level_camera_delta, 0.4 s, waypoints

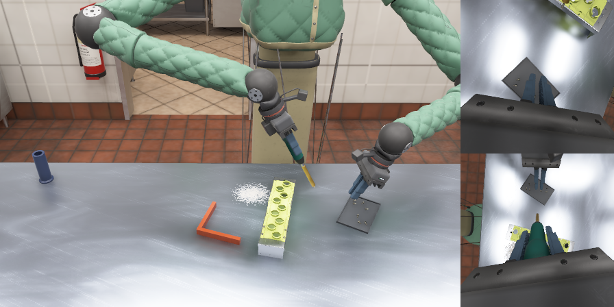R 174 632 963, 48 88 -2, 24 -15 -96, 34. L 366 792 957, -38 92 0, -6 -3 100, 10. Base. Camera 877, 0 56 83, 100 0 0

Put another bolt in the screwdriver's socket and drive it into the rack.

R513505533507518532466 L561548518502488459501 B500500500
